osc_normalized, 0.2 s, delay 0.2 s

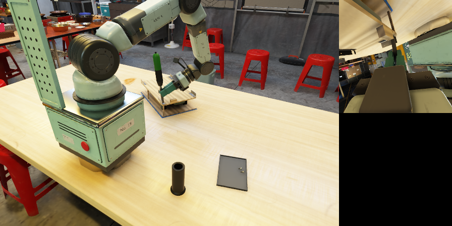R 348 -31 121, -61 59 -52, -74 -66 12, 11. Camera -430 -567 579, 72 46 -51, 54 -84 -1

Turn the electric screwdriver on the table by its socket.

[0.000, 0.002, -0.006, 0.000, 0.000, 0.000, 1.00]
